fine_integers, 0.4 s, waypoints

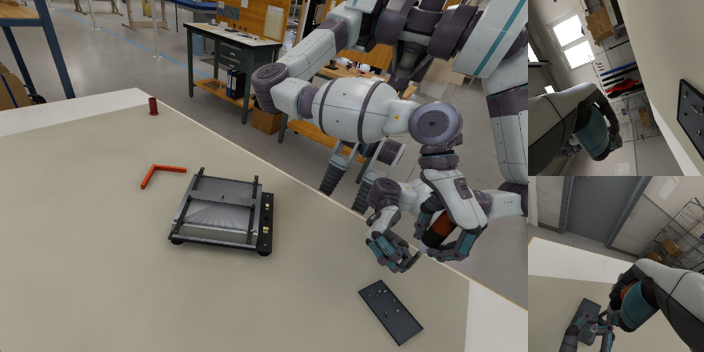R 545 289 267, 0 1 -100, 50 87 1, 22, tips 22 34 153, 34 76 154, 10 77 154. L 548 291 160, 49 86 -15, -86 45 -22, 0, tips 25 -49 133, 28 -65 135, 9 -55 81. Base. Camera 1074 167 652, -68 -42 -60, -61 78 15
54508,28919,26743,8076,30350,103,2211,2157,3397,15311,3394,7613,15402,958,7682,15434,54797,29121,15983,-10456,14138,6128,0,2465,-4923,13321,2788,-6496,13511,877,-5525,8084,0,0,0

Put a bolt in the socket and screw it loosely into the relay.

54707,28827,27128,10719,29452,57,713,2263,5899,14592,3152,6578,15053,852,6418,14850,54912,29125,16392,-10479,14094,6094,0,2519,-5257,13159,2865,-6227,13382,878,-5514,8126,12,-16,-2
